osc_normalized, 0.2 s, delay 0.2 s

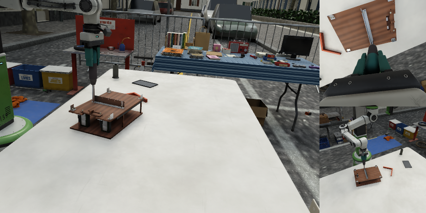R 653 -281 1019, 0 0 -100, -30 -95 0, 32. Base. Camera 1051 -1332 1266, -9 93 -36, 99 13 7

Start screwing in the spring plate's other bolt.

[-0.001, -0.001, 0.038, 0.000, 0.000, 0.000, 1.00, 0.000, 0.000, 0.000]
